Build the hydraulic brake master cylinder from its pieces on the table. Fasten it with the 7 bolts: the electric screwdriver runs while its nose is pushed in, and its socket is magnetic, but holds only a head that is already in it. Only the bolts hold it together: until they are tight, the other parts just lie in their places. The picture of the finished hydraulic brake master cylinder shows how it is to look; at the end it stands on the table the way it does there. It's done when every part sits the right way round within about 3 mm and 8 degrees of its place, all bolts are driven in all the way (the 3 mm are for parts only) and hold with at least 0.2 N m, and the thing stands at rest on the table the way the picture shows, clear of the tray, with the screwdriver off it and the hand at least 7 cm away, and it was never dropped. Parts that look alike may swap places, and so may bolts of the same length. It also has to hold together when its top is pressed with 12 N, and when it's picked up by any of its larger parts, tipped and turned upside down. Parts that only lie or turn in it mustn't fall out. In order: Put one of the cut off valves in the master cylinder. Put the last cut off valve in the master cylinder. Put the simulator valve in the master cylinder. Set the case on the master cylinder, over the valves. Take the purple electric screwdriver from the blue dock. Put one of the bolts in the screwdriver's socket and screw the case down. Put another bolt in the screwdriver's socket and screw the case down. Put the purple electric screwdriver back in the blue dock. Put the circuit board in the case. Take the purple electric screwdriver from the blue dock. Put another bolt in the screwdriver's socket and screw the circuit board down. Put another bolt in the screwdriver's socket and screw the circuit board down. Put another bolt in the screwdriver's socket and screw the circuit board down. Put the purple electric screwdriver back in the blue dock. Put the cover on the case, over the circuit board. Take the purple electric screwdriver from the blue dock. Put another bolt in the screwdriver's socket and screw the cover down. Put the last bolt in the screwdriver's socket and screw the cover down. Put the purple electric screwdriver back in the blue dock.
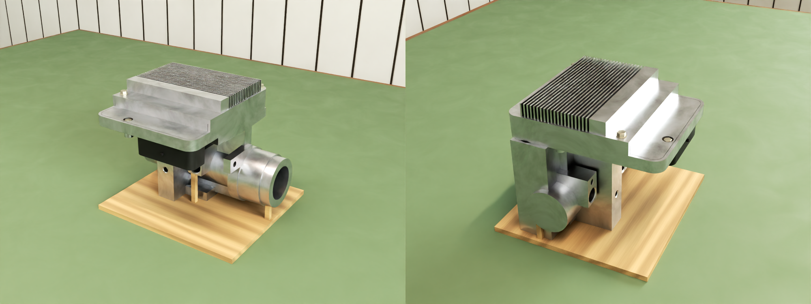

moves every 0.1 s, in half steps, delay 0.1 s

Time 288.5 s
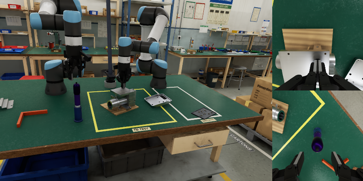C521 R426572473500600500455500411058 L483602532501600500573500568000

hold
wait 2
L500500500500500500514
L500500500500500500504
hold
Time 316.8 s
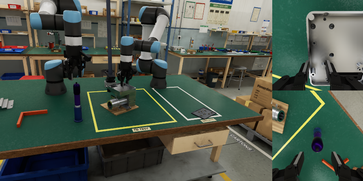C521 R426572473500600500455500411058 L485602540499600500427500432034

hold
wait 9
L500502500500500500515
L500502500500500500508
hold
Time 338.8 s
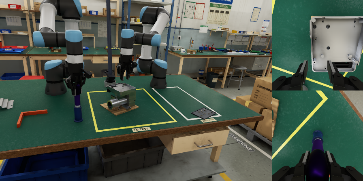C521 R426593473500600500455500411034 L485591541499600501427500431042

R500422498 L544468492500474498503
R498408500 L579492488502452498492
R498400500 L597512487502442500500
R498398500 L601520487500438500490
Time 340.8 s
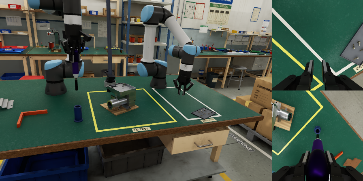C521 R426549473500600500455500411034 L581607527498600501594502465018

L597526483498444498500
L593528487500446498496
L587528486500446498500
L583528486500448498500
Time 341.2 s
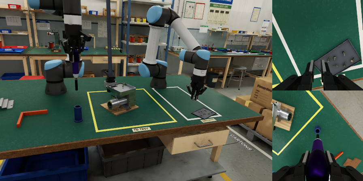C521 R426549473500600500455500411034 L603613524499600501600501508014

L579528488498452498500
L571530490498458498500
L548536494500470498500
L524538497500486498503
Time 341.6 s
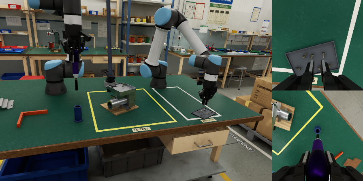C521 R426549473500600500455500411034 L620620521499600500590501544014

L508526498500494498503
L502510500500498500495
L500498500
hold
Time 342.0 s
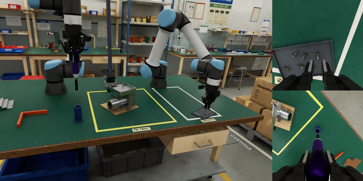C521 R426549473500600500455500411034 L623625521500600500586500551014

hold
hold
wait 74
L500504500
L500514500500502500500
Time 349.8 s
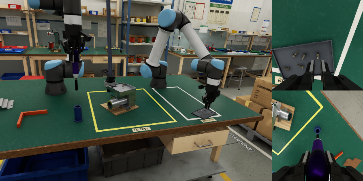C521 R426549473500600500455500411034 L623625521500600500586500551012

L500522500
L500526500500502500500
L502520498
hold
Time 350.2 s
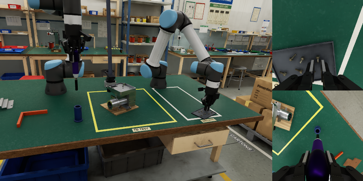C521 R426549473500600500455500411034 L623630521499600500587500549012

hold
L500500500498502498495
hold
L500500500500500500500
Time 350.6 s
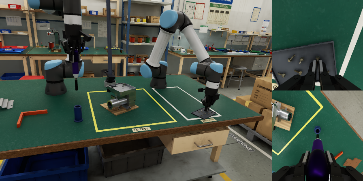C521 R426549473500600500455500411034 L623630521500600500587500549005

hold
hold
L498500502
L498500504
L498500506
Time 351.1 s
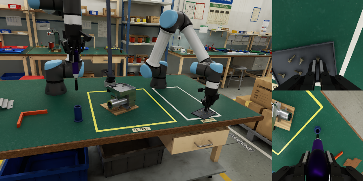C521 R426549473500600500455500411034 L623630521500600500587500549005

L496502506
hold
L500504500
hold
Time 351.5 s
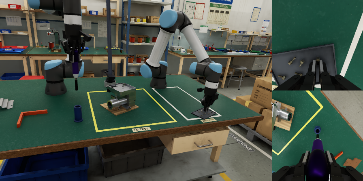C521 R426549473500600500455500411034 L623631522500600500587500549005

L500502500500500500494
hold
L500498500
L500502500
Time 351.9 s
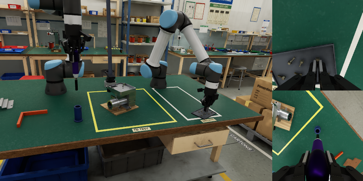C521 R426549473500600500455500411034 L623631522500600500587500549003

hold
hold
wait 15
R502486500 L496490500
R504466500500500498500 L492466500500498502500
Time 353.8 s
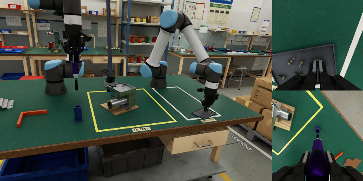C521 R426549473500600500455500411034 L623631522500600500587500549003

R521460513498500492500 L470448496502490506500
R552474537497500480500 L438446495503482514500
R573492552497500472500 L412454492505476518500
R577504556498500470500 L404460491505472522500
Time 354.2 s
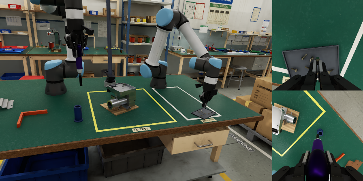C521 R432543477507600499455502411034 L615622521495600500583504555003

R577510558498500468500 L400462489507472522500
R577512556496500468500 L400464489507472522500
R577514556496500468500 L398464489509470522500
R577514556496500468500 L394464491511470525500
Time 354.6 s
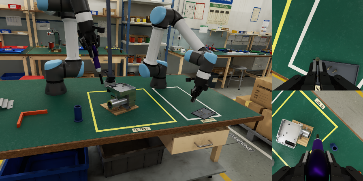C521 R449545489529596497456510411034 L594613519480598502569512572003

R575514554498500470500 L396464493511472525500
R573516554498500470500 L400466491511474523500
R571516552498500470500 L402468489513474523500
R569516552497498472500 L400468491515472523500
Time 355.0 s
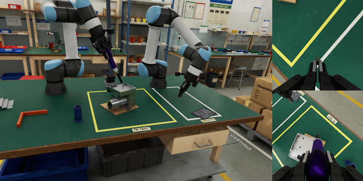C521 R466549501549587494459517410034 L572606517465593504549515586003

R568516549497498474500 L398466493517472523500
R562514543497500474500 L400468491517474523500
R558516539497500476500 L400468491517476523500
R556520535497500480500 L400468491517476521500
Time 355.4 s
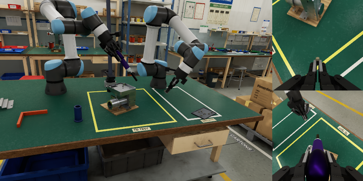C521 R480552511565576493463522410034 L550599515450586506529510595003

R551522527499500484500 L412470490517480519500
R543526512 L432476491513484517500
R530520502500498496500 L458486494507490512500
R512508499 L482494497504496506500
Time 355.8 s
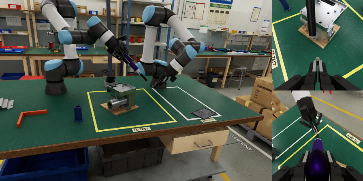C521 R491557517572569491465525410034 L531592513438578507513501599003

hold
hold
hold
hold
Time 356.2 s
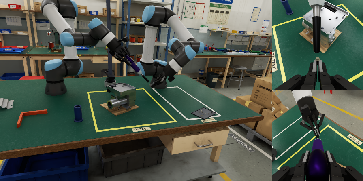C521 R493558517573568492466525409034 L529592513436576507512500599003

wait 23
R502506500
R506516500
R508518500
R506512500
R506508500 L500498500
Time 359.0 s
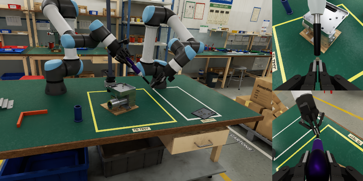C521 R494561517573568492466525409034 L529592513436576507512500599003

R506506500
R506506500
R506504498
R508506498500500498500
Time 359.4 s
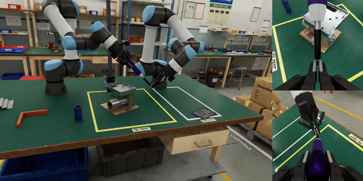C521 R495563517573568492466525409034 L529591513436577507512500599003

R510508499
hold
hold
hold
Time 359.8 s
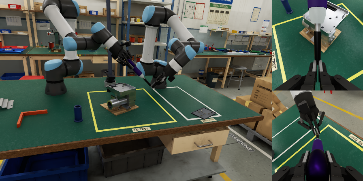C521 R496564517573568492466525409034 L530592513437577507512500599003

hold
R502500500
R498498500
R498498500
hold
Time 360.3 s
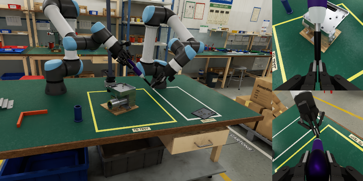C521 R496563517573568492466525409034 L529592513436577507511500599003

hold
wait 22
L498500500500500500514
L498500500500500500505
hold
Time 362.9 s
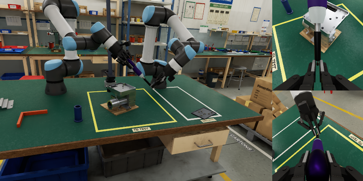C521 R496563517573568492466525409034 L529591513436577507511500599021

hold
R496494500500500500500 L504500500498502500500
R480482501500500504500 L522492497492508500500
R468468498501500512500 L542488496484518497500
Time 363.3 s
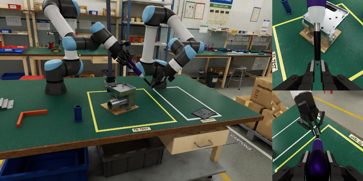C521 R495563517572569492466525409034 L530591513436577507513501599011

R467464486504500534500 L558500499472534493500
R471464479505500554500 L566514499465546488500
R475466477507500562500 L568520499463552488500
R479470477507500562500 L568522497463554488500
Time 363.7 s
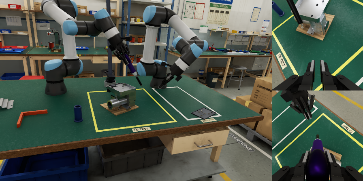C521 R489556514549587495460517410034 L543592513443582506540521589011

R481476477507500564500 L566524497465556488500
R485486481505500558500 L560522499467554486500
R491504486504500542500 L564524499467556486500
R497520490503500522500 L562524497471556486500
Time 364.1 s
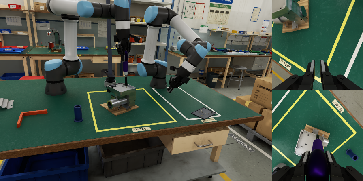C521 R485552509507600499456502410034 L557597512453588505574536557011

R500516496501500510500 L564526497471558486500
L562526497473560485500
L564526497475560485500
L564526499477562485500
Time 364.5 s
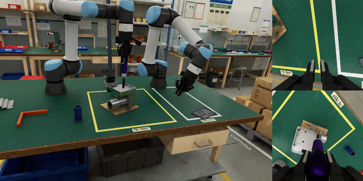C521 R485555508500600500455500411034 L571603512464593504593535511011

L562526499479560485500
L564526499479562485500
L564526499481562485500
R500498498500500502500 L562526497483562485500
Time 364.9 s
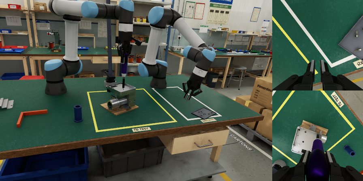C521 R485555508500600500455500411034 L586608512475597503589524462011

L562528497487562485500
L562528497487564483500
L562528497489562483500
L564528499491564484500
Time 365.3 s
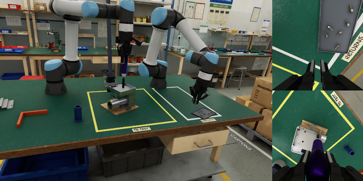C521 R485555508500600500455500411034 L599614511487599502563510423011

L562532499493564484500
L556534497495558484500
L538538498497538490500
L520538499498520494500
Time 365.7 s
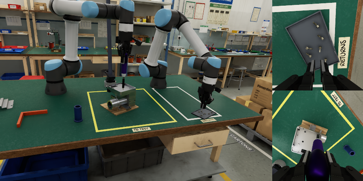C521 R485555508500600500455500411034 L613621511498600501524501403011

L508524500498508496500
hold
hold
hold
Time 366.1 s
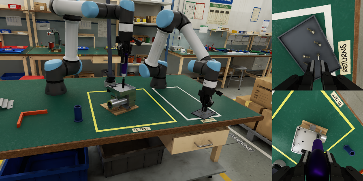C521 R485555508500600500455500411034 L614625511500600500518500402011

hold
hold
hold
hold
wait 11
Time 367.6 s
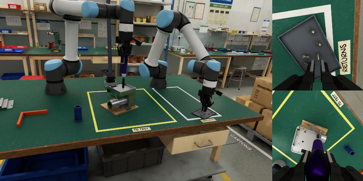C521 R485555508500600500455500411034 L614625511500600500518500402011

hold
hold
hold
hold
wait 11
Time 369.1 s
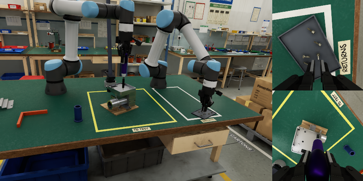C521 R485555508500600500455500411034 L614625511500600500518500402011

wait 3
R500500502 L500502500
R498510502 L498510498500498500500
R498518502 L498520498500494500500
R498522500 L498524498502494500500
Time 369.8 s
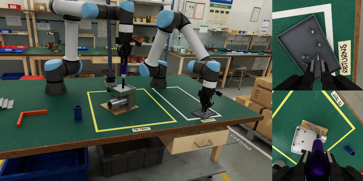C521 R484557508500600500455500411034 L614627511500600500519500402011

R498520500 L500522496500494500500
R498512500 L500512496
hold
hold
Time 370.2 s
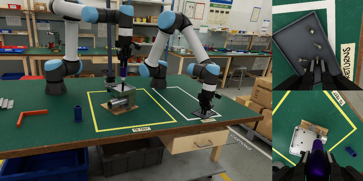C521 R484560508500600500455500411034 L614630510500600500523500403011

L500500500500500500497
hold
hold
hold
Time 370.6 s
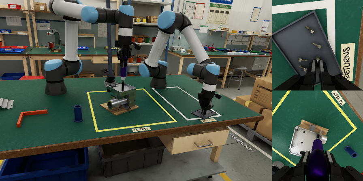C521 R484560508500600500455500411034 L614630510500600500523500403006

hold
hold
hold
hold
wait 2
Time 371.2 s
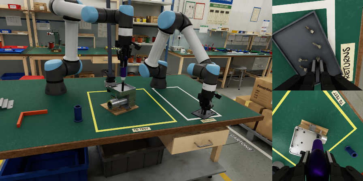C521 R484560508500600500455500411034 L614630510500600500523500403006

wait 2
R500500500
R500504500
R500506500
R500506500
R500504500
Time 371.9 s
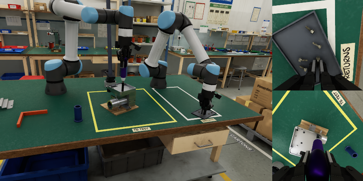C521 R484561508500600500455500411034 L614630510500600500523500403006

R500504500
hold
R500500500
hold
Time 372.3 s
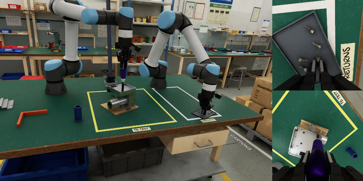C521 R484563508500600500455500411034 L614630510500600500523500403006

hold
hold
hold
L502500500
L506500502
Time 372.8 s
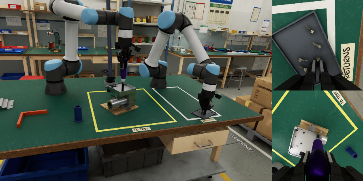C521 R484563508500600500455500411034 L614630510500600500523500403006

L506500502
L504500500
L502502500
L502504500500500500494
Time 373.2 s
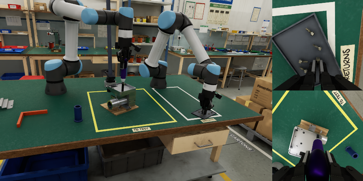C521 R484563508500600500455500411034 L615630510500600500523500403006

hold
hold
hold
hold
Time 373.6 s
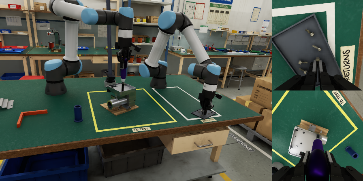C521 R484563508500600500455500411034 L615631510500600500523500403003

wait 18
R500500500
R500506500
R500510500
R500512500
hold
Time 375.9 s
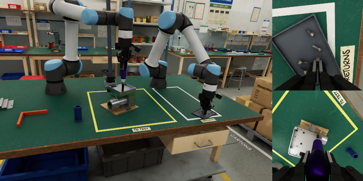C521 R484563508500600500455500411034 L615631510500600500523500403003

R500508500
hold
R498510500
hold
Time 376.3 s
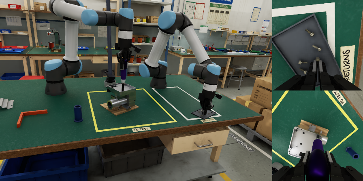C521 R484564508500600500455500411034 L615631510500600500523500403003

hold
R500508500
hold
hold
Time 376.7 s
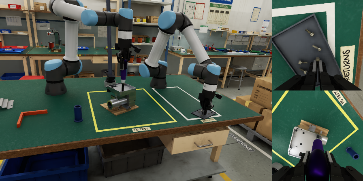C521 R484564508500600500455500411034 L615631510500600500523500403003

R500510500
hold
hold
hold
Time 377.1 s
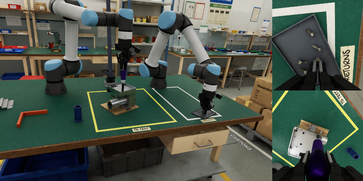C521 R484565508500600500455500411034 L615631510500600500523500403003

hold
R500510500
hold
hold
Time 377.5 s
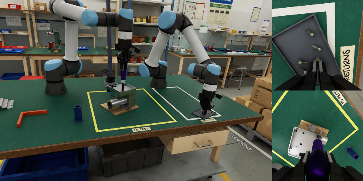C521 R484565508500600500455500411034 L615631510500600500523500403003

hold
hold
R500510500
hold
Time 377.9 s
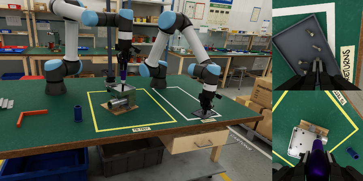C521 R484565508500600500455500411034 L615631510500600500523500403003

hold
hold
hold
R500510500
